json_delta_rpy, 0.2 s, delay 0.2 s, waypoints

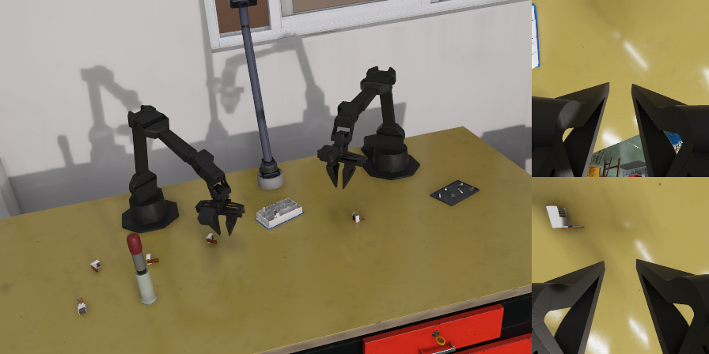R 385 -237 82, -1 -1 -100, 53 85 -1, 33. L 423 138 192, 15 -17 -97, 74 67 0, 23. Camera 1875 -343 1095, -86 15 -49, 23 97 -10

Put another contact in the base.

{"right": {"position": {"x": 7.7, "y": -44.0, "z": -1.1}, "rotation": {"roll": -0.1, "pitch": 0.0, "yaw": -11.1}, "grip": 0.57}, "left": {"position": {"x": 0.1, "y": -0.2, "z": -0.8}, "rotation": {"roll": 0.4, "pitch": 0.6, "yaw": 0.6}, "grip": 0.36}}
